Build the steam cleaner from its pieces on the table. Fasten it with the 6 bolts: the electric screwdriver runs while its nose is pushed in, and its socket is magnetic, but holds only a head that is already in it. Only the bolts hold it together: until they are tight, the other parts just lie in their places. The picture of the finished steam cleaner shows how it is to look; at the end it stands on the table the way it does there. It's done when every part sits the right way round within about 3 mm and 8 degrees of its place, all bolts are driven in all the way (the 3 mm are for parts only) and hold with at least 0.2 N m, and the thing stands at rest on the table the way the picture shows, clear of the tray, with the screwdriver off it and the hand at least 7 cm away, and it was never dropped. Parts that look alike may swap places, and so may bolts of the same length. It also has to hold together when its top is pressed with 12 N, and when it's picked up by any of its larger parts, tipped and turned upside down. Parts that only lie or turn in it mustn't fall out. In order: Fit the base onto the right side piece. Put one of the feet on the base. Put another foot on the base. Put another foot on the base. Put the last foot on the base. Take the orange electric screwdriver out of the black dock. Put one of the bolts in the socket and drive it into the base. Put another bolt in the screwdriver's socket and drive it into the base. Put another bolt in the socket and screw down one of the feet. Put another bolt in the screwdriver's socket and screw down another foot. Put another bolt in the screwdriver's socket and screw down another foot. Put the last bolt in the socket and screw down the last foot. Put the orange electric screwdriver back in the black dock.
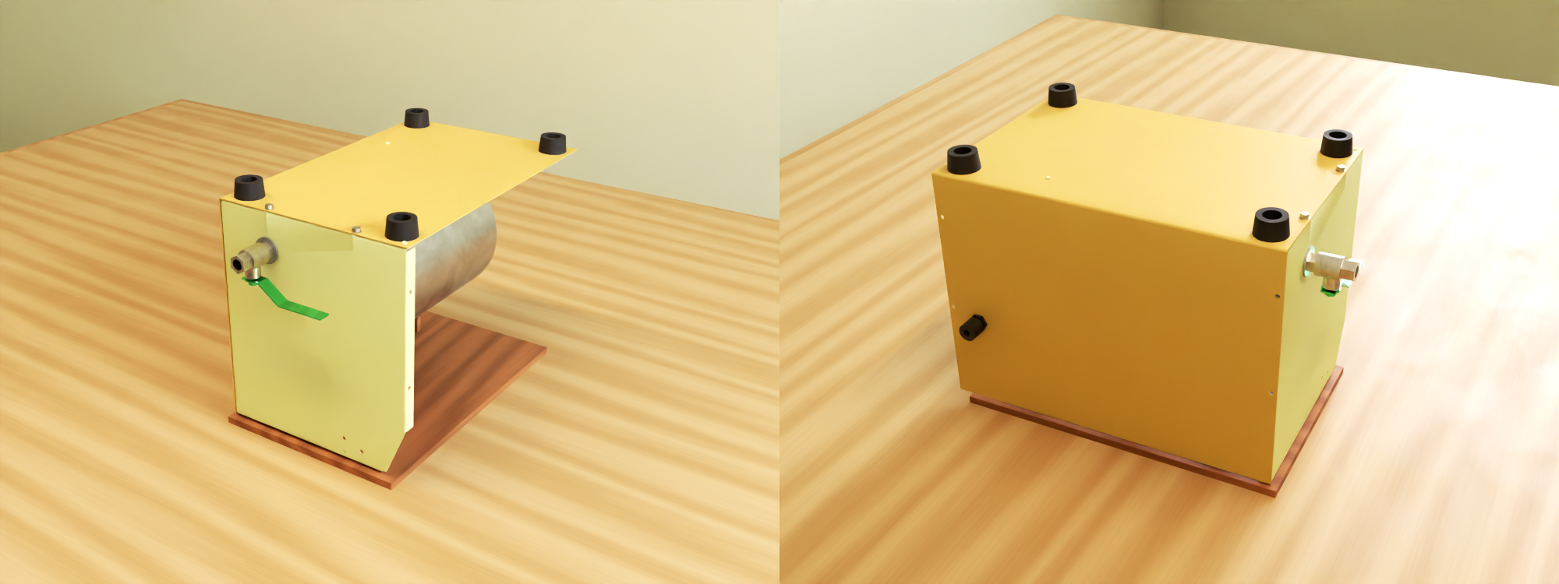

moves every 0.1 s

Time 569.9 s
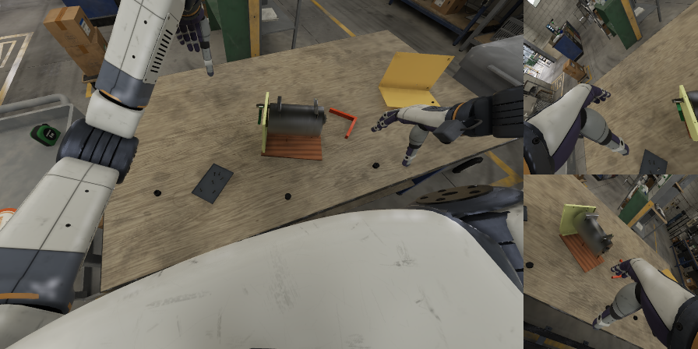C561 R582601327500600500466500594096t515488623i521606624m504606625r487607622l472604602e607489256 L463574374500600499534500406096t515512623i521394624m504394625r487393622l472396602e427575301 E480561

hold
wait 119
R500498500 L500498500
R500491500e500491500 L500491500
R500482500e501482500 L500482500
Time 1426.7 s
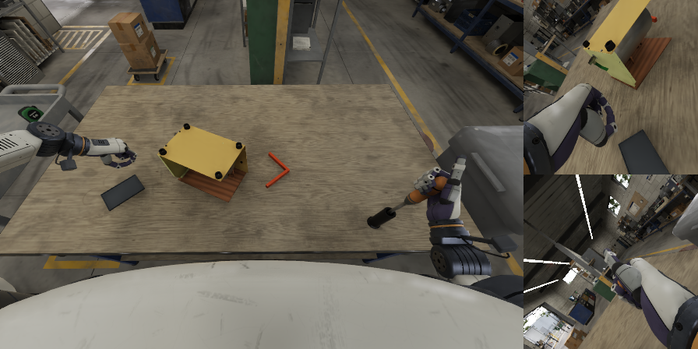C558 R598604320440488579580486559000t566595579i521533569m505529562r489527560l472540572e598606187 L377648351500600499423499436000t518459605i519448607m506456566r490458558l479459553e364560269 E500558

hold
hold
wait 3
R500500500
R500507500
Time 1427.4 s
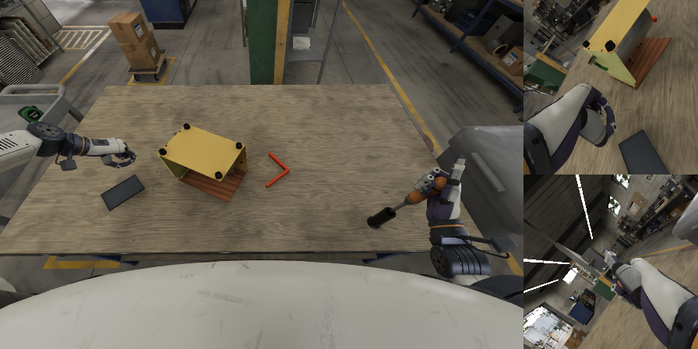C558 R598604320440488579580486559000t566595579i521533569m505529562r489527560l472540572e598606187 L377648351500600499423499436000t518459605i519448607m506456566r490458558l479459553e364560269 E500558

R500516499
R500523500499500500500
R500526500
R499527501
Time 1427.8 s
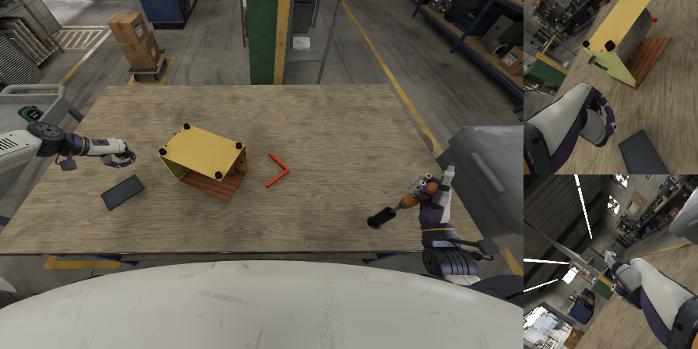C558 R598612320440488579580487559000t566595579i521533569m505529562r489527560l472540572e598608189 L377648351500600499423499436000t518459605i519448607m506456566r490458558l479459553e364560269 E500558

R499528500
R499527500499500499500
R499523500
R499518500
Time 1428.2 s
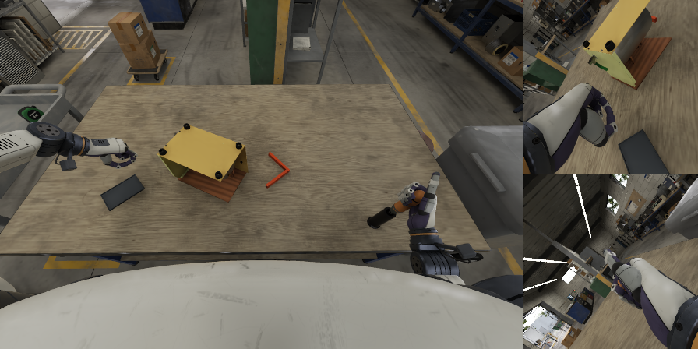C558 R598623320440489579580487559000t566595579i521533569m505529562r489527560l472540572e597610191 L377648351500600499423499436000t518459605i519448607m506456566r490458558l479459553e364560269 E500558

R499513499
R500507499
hold
hold
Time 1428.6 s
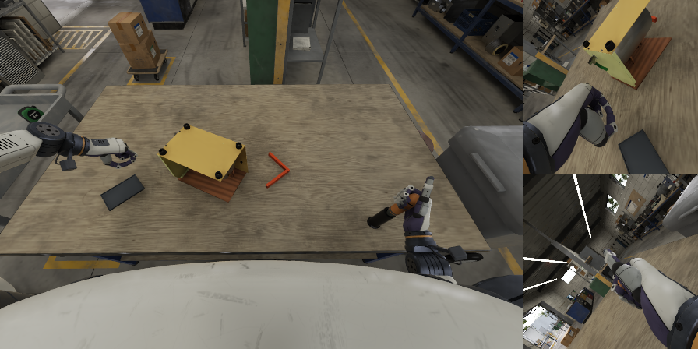C558 R598627320440489579580487559000t566595579i521533569m505529562r489527560l472540572e597611192 L377648351500600499423499436000t518459605i519448607m506456566r490458558l479459553e364560268 E500558

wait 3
R500500500
R500502500
R500503500
R500503500
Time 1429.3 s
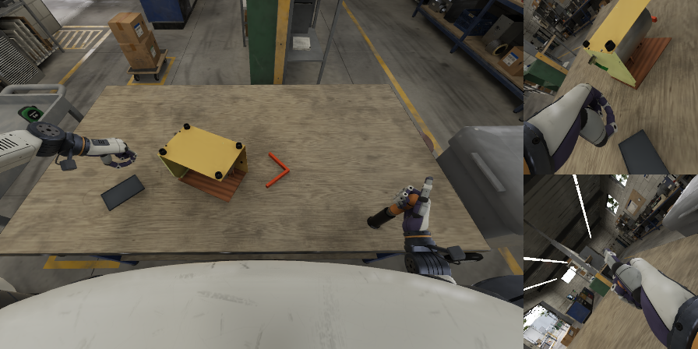C558 R598627320440489579580487559000t566595579i521533569m505529562r489527560l472540572e597611192 L377648351500600499423499436000t518459605i519448607m506456566r490458558l479459553e364560268 E500558

R500503499
R500499500
R500498499
hold
